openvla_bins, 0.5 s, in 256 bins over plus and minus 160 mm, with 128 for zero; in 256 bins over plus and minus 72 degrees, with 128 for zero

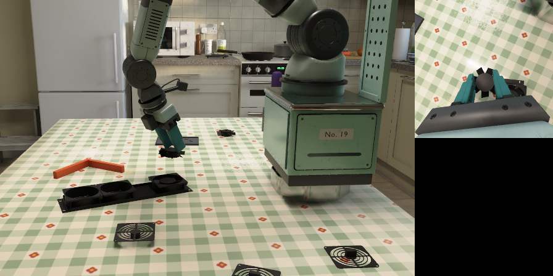R -89 16 1154, 33 79 51, 66 19 -73, 40. Camera 400, 1 -97 -25

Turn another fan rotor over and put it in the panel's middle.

69 149 62 131 110 121 96
